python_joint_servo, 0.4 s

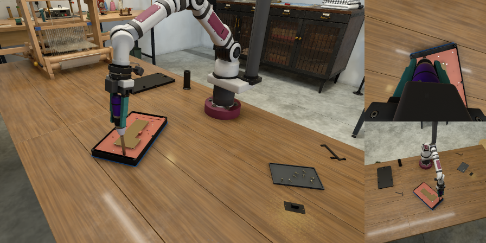R joints -1 42 74 -14 61 -28, 540 17 162, 21 4 -98, 20 -98 1, 34. Camera 803 615 538, -57 -64 -52, -75 66 1
arm.servo_j([-0.018, 0.733, 1.283, -0.250, 1.068, -0.491])
arm.gripper.move(0.034)

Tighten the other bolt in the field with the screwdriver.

arm.servo_j([-0.012, 0.738, 1.294, -0.229, 1.055, -0.500])
arm.gripper.move(0.000)
